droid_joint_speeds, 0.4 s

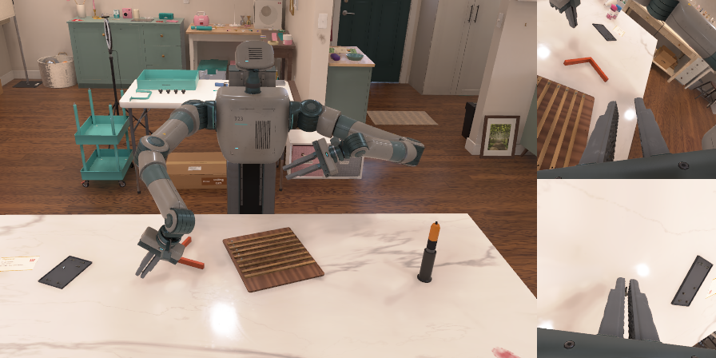R joints 93 18 -114 49 -96 100 35, 751 -357 825, -17 -53 -83, -5 -84 54, 6. L joints 62 65 -49 129 -55 52 9, 449 121 1028, -1 -91 -42, -70 -29 65, 24. Torso joints 595. Base. Camera 1974 -41 1775, -89 5 -45, 5 100 3

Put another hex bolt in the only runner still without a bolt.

[0.04, -0.02, 0.20, 0.30, 0.19, -0.05, -0.84, 1.00, 0.00, 0.00, 0.00, 0.00, 0.00, 0.00, 0.00, 0.81, 0.000, 0.000, 0.000, 0.000]
